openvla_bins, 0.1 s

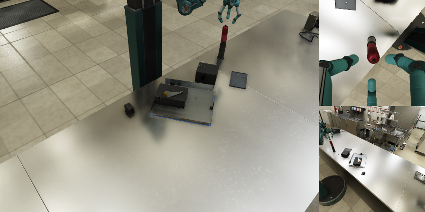R 410 -519 1489, 0 72 69, -73 -47 49, 60, tips 0 -38 152, 33 19 152, -33 19 152. Base. Camera 932, 0 -72 -69

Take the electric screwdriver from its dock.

128 130 131 126 129 127 103 128 128 128 128 128 128 128 128 128 128 128 128
